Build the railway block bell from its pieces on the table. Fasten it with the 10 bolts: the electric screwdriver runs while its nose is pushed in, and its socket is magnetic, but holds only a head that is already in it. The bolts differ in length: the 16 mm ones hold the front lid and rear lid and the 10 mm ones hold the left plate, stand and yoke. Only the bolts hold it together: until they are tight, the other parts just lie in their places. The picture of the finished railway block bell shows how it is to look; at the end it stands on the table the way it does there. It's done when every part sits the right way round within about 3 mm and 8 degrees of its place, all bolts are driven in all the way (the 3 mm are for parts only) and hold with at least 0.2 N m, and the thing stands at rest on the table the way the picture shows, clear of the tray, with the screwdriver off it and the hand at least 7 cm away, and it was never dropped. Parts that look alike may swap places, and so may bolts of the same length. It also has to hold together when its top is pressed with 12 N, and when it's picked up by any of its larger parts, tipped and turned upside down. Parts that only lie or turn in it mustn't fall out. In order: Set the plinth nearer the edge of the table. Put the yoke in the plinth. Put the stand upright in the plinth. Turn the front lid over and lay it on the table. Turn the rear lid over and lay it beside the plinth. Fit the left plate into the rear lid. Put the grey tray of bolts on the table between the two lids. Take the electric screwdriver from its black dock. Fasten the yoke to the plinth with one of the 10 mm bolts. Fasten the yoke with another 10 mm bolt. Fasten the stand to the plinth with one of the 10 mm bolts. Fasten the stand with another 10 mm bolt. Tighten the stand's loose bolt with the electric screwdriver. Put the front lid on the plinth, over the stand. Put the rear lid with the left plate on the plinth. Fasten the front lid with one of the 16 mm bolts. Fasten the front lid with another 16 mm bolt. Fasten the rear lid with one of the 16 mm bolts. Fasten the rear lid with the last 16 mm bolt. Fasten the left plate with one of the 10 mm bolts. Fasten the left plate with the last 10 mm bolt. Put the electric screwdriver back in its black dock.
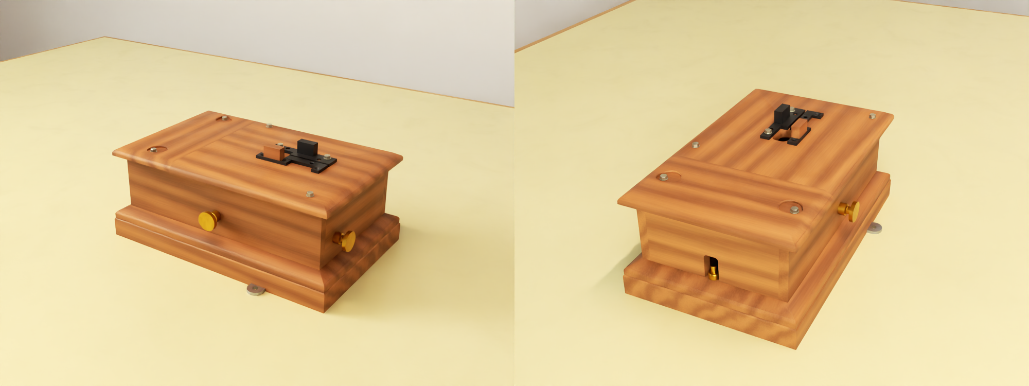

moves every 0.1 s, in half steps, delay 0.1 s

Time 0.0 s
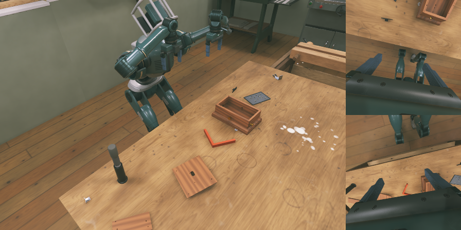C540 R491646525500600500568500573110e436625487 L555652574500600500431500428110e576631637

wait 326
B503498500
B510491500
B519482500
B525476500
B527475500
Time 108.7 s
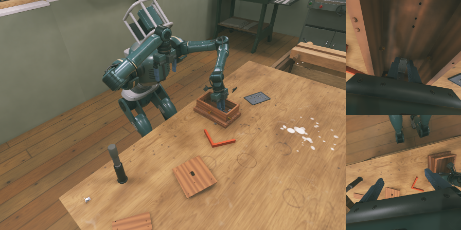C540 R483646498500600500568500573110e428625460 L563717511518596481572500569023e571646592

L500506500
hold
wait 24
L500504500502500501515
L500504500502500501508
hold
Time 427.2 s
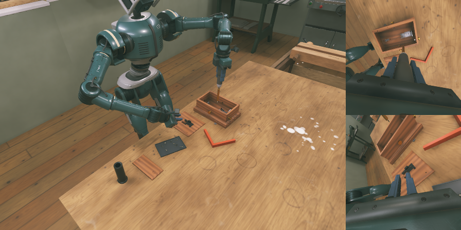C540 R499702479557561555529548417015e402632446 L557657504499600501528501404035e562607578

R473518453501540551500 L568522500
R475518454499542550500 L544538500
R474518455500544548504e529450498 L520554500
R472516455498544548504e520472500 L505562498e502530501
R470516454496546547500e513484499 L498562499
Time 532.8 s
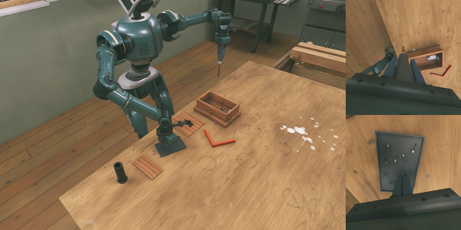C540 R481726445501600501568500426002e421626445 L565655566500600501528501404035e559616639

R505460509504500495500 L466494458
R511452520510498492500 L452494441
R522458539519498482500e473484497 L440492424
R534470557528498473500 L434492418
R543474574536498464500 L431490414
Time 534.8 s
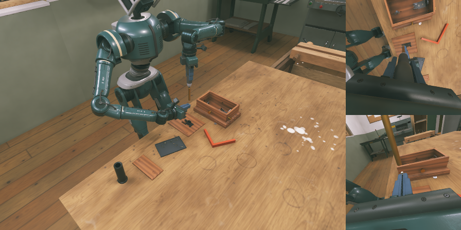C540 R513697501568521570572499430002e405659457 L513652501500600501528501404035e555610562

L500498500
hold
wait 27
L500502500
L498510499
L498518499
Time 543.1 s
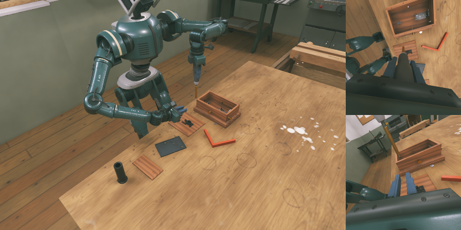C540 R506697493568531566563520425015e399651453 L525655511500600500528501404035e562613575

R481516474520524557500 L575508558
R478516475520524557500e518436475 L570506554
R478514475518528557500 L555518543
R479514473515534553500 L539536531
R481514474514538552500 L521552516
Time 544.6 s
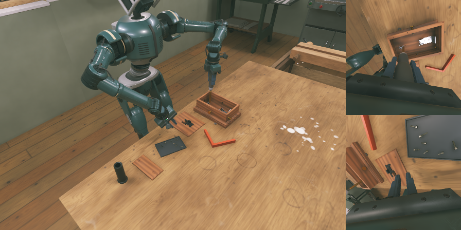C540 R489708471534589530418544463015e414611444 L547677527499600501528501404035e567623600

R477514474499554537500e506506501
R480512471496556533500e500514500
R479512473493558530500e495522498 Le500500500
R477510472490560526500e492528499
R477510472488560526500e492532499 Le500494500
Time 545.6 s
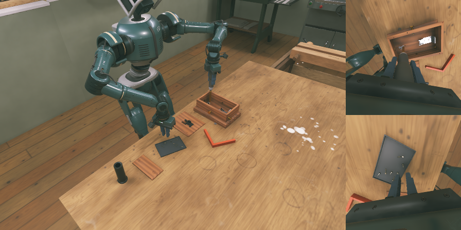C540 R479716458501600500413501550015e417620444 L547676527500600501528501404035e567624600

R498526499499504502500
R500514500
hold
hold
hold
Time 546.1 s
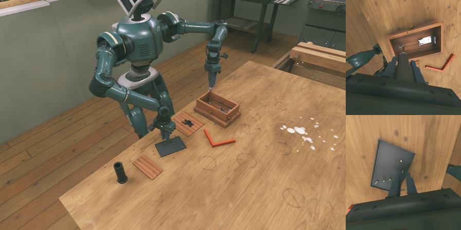C540 R479720458500600500415500553015e418622445 L547676527500600501528501404035e567624600

hold
hold
hold
hold
hold
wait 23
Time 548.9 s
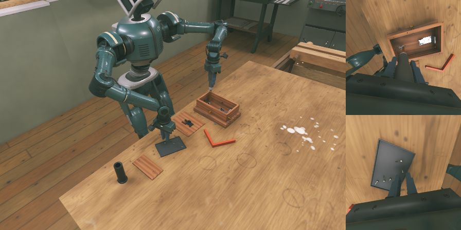C540 R479720458500600500415500553015e418622445 L547676527500600501528501404035e567624600

hold
hold
hold
hold
hold
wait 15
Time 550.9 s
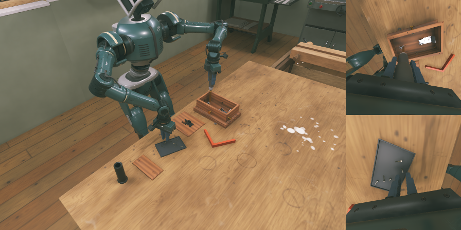C540 R479720458500600500415500553015e418622445 L547676527500600501528501404035e567624600

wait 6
L500500500
L498504499
L497510501
L497512503
L498512504
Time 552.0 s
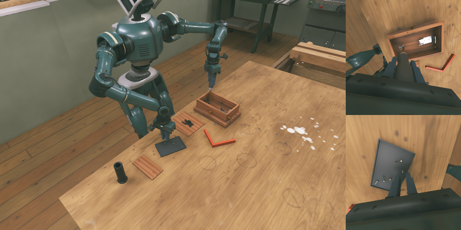C540 R479720458500600500415500553015e418622445 L547678527500600501528501404035e567625600

L499508502
L500506500
L500504500
L498502499
L500500500
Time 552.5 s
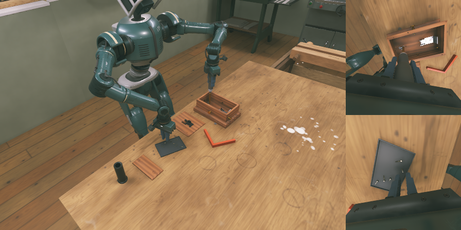C540 R479720458500600500415500553015e418622445 L547681528500600501528501404035e567626600

hold
L500498500
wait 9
L500502500
hold
L500504500
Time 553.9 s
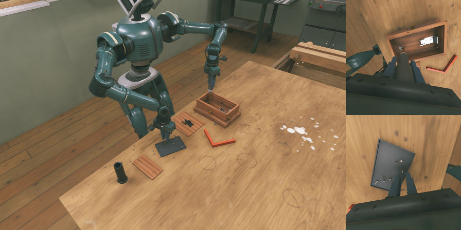C540 R479720458500600500415500553015e418622445 L547681528500600501528501404035e567626600

hold
hold
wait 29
L497500501
hold
L497500503
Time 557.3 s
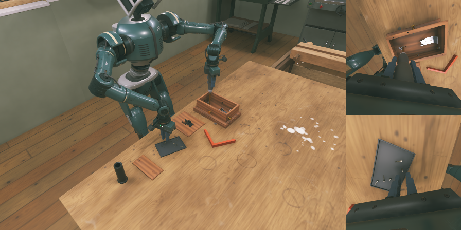C540 R479720458500600500415500553015e418622445 L546681528500600500528500404035e567626600

hold
hold
hold
L500500500
L503500499
hold
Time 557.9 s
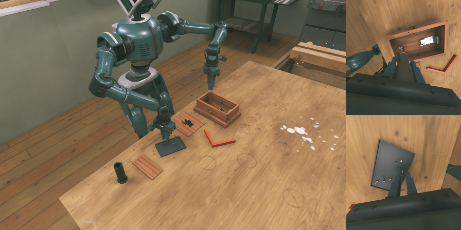C540 R479720458500600500415500553015e418622445 L546681528500600500528500404035e567626600

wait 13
L500502500
L500504500
L500506500
L500510500
L500510500
L500510500
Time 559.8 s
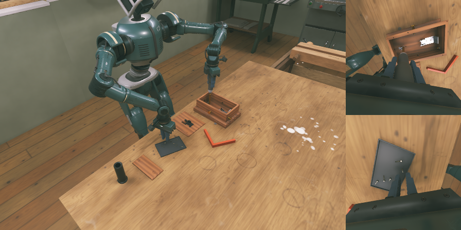C540 R479720458500600500415500553015e418622445 L547682528500600501528501404035e567627600

hold
hold
hold
hold
hold
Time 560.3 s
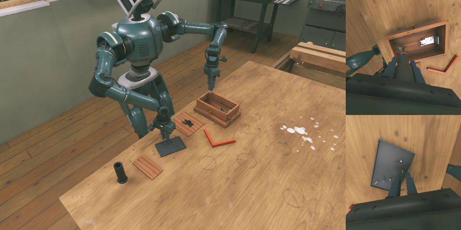C540 R479720458500600500415500553015e418622445 L547682528500600501528501404035e567627600

hold
hold
hold
hold
hold
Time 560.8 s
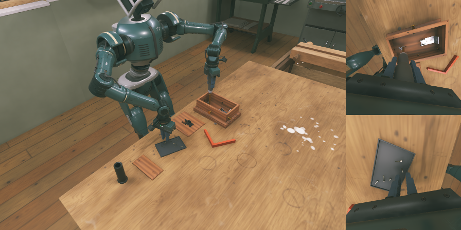C540 R479720458500600500415500553015e418622445 L547682528500600501528501404035e567627600

hold
hold
hold
hold
hold
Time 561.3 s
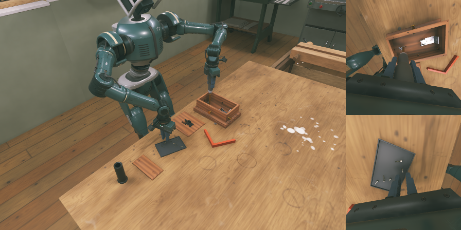C540 R479720458500600500415500553015e418622445 L547682528500600501528501404035e567627600

hold
hold
hold
hold
hold
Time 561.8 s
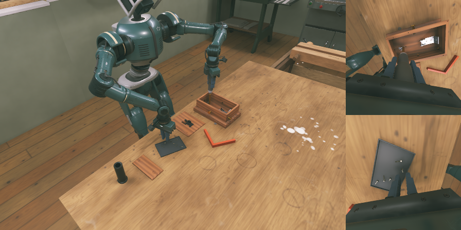C540 R479720458500600500415500553015e418622445 L547682528500600501528501404035e567627600

hold
hold
hold
hold
hold
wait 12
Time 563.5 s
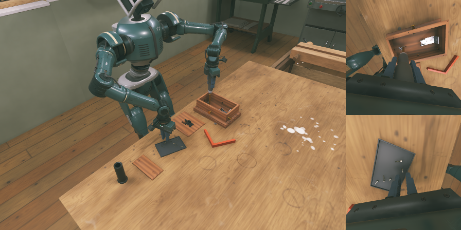C540 R479720458500600500415500553015e418622445 L547682528500600501528501404035e567627600

hold
hold
hold
hold
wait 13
R499502497500500500503
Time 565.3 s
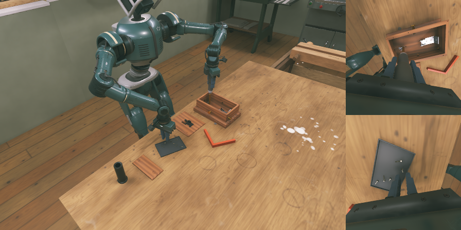C540 R479720458500600500415500553015e418622445 L547682528500600501528501404035e567627600

R495506491500502500500
R490514484500504500492
R488522479500504500500
R489526480e489522500
R492522488499502502500 Le499502502
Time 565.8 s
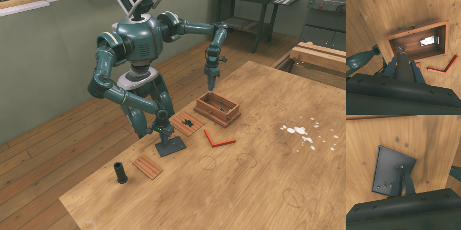C540 R477724454500600500416500554010e417623445 L547682528500600501528501404035e567627600

R497514497e495520502
hold
R497506501
R501500498
R500500500500500500490
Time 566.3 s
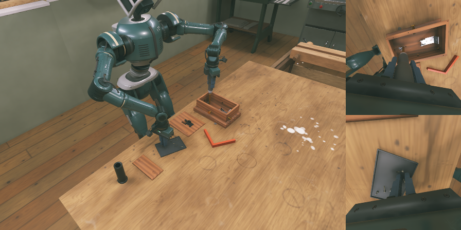C540 R476726453499600499416500555010e416627445 L547683528500600501528501404035e567627600

R500500500
hold
hold
hold
hold
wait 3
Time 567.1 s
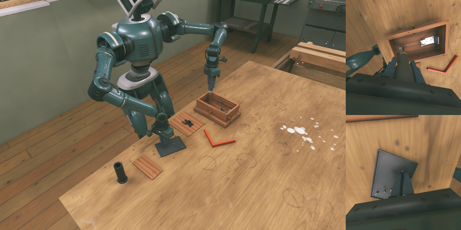C540 R476726453499600499416500555006e416627445 L547683528500600501528501404035e567627600

hold
hold
R500496500
R501490498
R507486494
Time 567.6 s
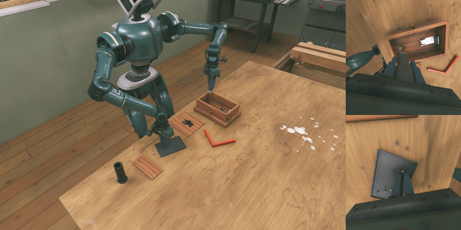C540 R476726453499600499417500555006e415627445 L547683528500600501528501404035e567627600

R516490490
R518500489
R516508490
R510512493
R503512497
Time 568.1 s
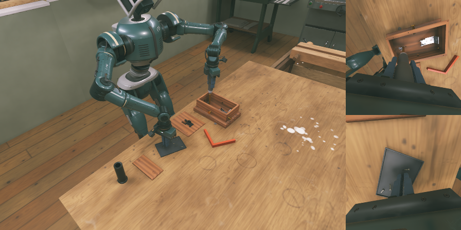C540 R479725451499600499416500555006e418627445 L547683528500600501528501404035e567627600

hold
R498502499500500500515
R500500500500500500506
hold
hold
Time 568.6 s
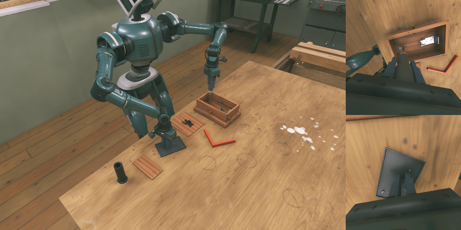C540 R479726451499600499416500555012e418628445 L547683528500600501528501404035e567627600

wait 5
R500494500
R501484503500500500503
R508476510
R515476520500500500503
R515482520
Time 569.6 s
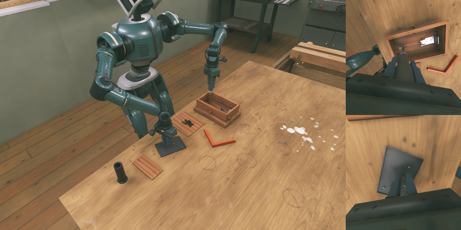C540 R480723452500600499417500555016e418627445 L547683528500600501528501404035e567627600

R511488514
R507492510
hold
hold
hold
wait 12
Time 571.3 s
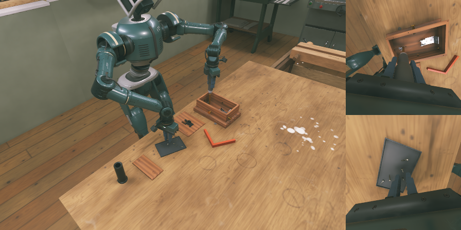C540 R482720455499600499416500555016e419625445 L547683528500600501528501404035e567627600

hold
R501502498500500500496
R501510498
R500518500500500500497
R499524502
R499526502
R500522500
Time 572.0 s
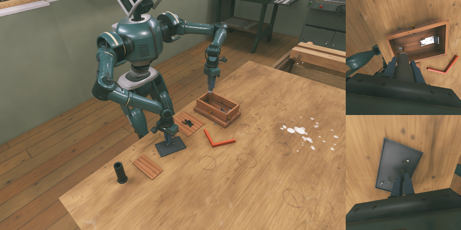C540 R482723455500600499416500555007e420627445 L547683528500600501528501404035e567627600

R501514498
hold
R500502500
R500502500500500500493
hold
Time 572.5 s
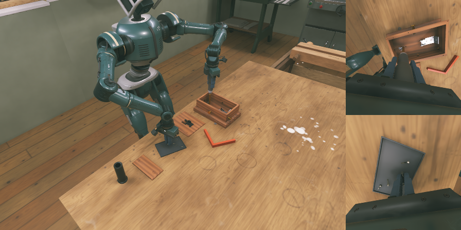C540 R482726455499600499416500555006e421629446 L547683528500600501528501404035e567627600

hold
hold
hold
hold
hold
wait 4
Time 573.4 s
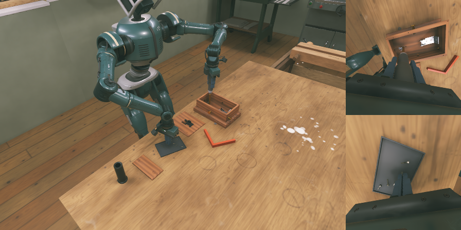C540 R482726455500600499416500555002e421629446 L547683528500600501528501404035e567628600

hold
R500496500 L500502500
R500486500 L500498500
R502470501501496498500e493478497 L500492500
R505456504502492496500 L500488500
R508456510504480491500 L500478500
R513470519507466485500 L500472500
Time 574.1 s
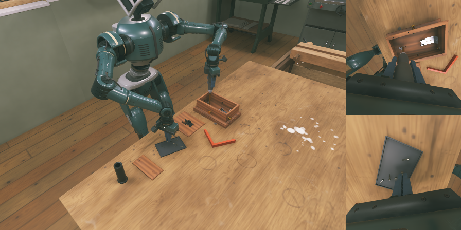C540 R483719456503600501413502549002e418624445 L547680528500600501528501404035e567626600

R517484525511454481500 L500468500
R522488530513448477500 L500462500
R523490532512444474500 L500454500
R522488534512442474500 L497446501
R520488533510444474500 L498440499
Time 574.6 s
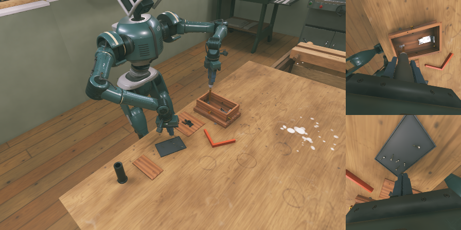C540 R488715463518597514402516510002e413625444 L547671528500600501528501404035e567623600

R523488532507444470500 L498440499
R523488532502446466500e485510500 L497444497
R523486532499448464500 L494450495e500472491
R524486530498448462500e481516503 L485460489
R524486530498448462500 L476468480
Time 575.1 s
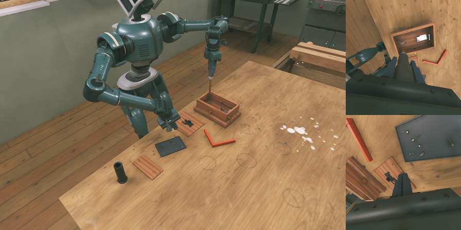C540 R494711472536588531421546460002e409628445 L545656527500600500528500404035e567615597

R518490532498450462500 L465482471
R521484531497450459500 L456484462
R520486533495452458500 L450488460
R521486531492456455500 L448488459
R522484530489460451500 L446488458e483484446
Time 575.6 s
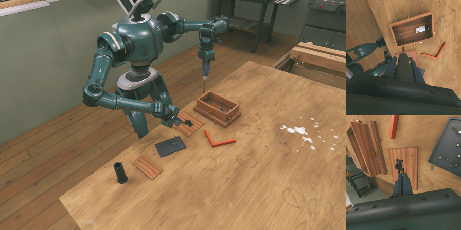C540 R499708480547576545461564434002e405635446 L535653518500600501528501404035e565614586

R522484530487462450500 L446490458
R521482531487462450500 L448490459
R521482531486462450500 L450490460
R521484531486464450500 L455492464
R521484531482468448500e496540523 L460492467
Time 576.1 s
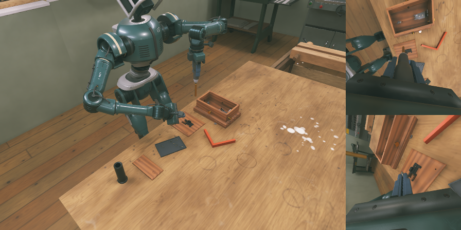C540 R505704488560557557516561422002e402646449 L521650507500600501528501404035e560611572

R520484529481472445500 L465494471
R520484529479474444500 L471496478
R520486529479478444500 L479504484
R521482531480478443500 L487510490
R518484528482480448500 L492514494
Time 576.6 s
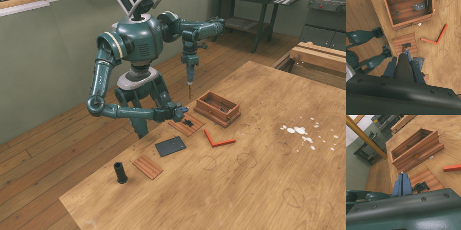C540 R510699496568536564557528423002e400658455 L514650501500600501528501404035e555609563

R513488524485484456500 L496510498
R510490518488488468500 L498506499
R506494511492492479500 L499502502
R504496506496496489500
hold
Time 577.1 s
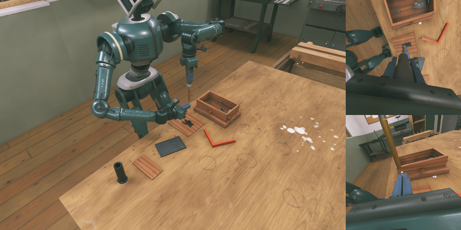C540 R513697501569521569571500429002e402668462 L513653501500600501528501404035e554610562

R500498500
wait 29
L500500500
L501508498
L501516498
L501518498
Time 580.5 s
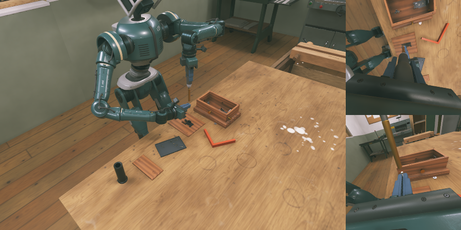C540 R513697501569521569571499429002e402668463 L513653501500600501528501404035e555610562

L500514500
L500512500
L500510500
R500496500501498498500 L500510500
L500512500
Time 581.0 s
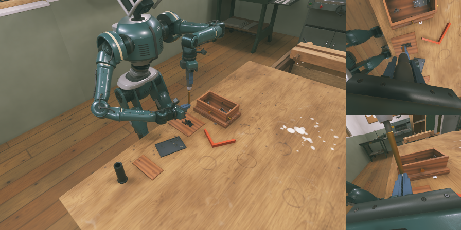C540 R513697501569522569571500429002e402668463 L513657500499600501528501404035e555612562

hold
hold
hold
hold
L500502500
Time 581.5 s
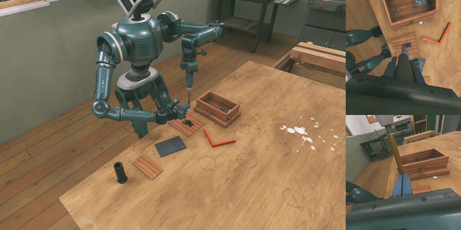C540 R513697501569521570571499430002e402668463 L513658500499600501528501404035e555613562

L500498500
L500496500
R500498500 L500498500
L500498500
hold
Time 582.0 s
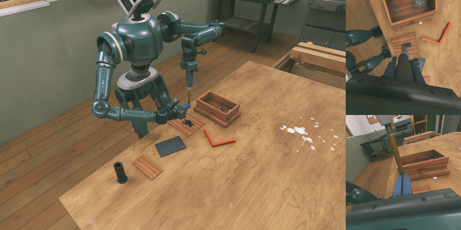C540 R513696501569521570571499430002e402668463 L513657500500600501528501404035e555612562

hold
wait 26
R500500500500500500514
R500500500500500500508 L500494500
L500492500
hold
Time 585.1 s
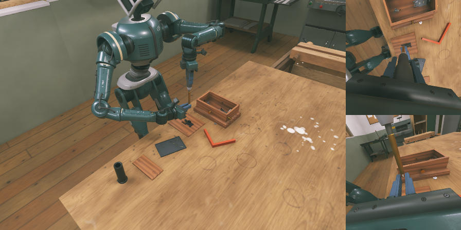C540 R513697501569521570571499430010e402668463 L513657500500600501528501404035e555612562

hold
hold
R498500499 L501496503
R491498491 L506492507
R481494483497500501500 L515488516
R468490470493500506500 L529486528
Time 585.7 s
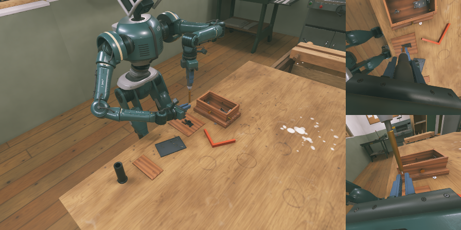C540 R512696499569521570571499430009e401668463 L514656501500600501528501404035e555612562

R456488461489500510500 L542490543
R447488456483500519500 L553496557
R440486453476500524500 L563504566
R431484444468500532500 L569508571
R419484437461500537500 L570510573
